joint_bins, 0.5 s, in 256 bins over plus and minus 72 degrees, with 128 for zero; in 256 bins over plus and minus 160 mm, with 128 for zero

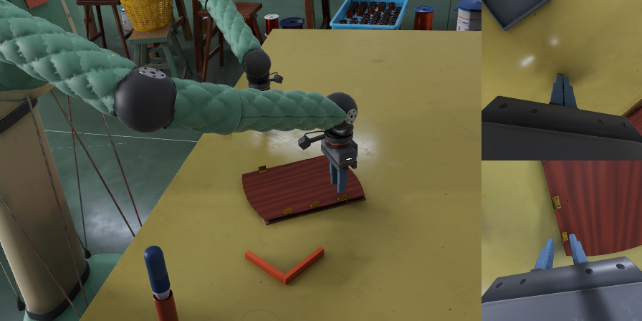R joints 74 18 -103 68 -99 69 22, 890 -18 831, 0 -1 -100, -53 85 -1, 30. L joints 42 62 -77 111 57 -64 -82, 602 343 780, 8 -9 -99, 71 -69 12, 0. Torso joints 833. Camera 1040 -1172 1655, -28 80 -54, 96 28 -9

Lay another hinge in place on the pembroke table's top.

128 128 128 128 128 128 128 70 129 128 129 129 129 127 129 0 128
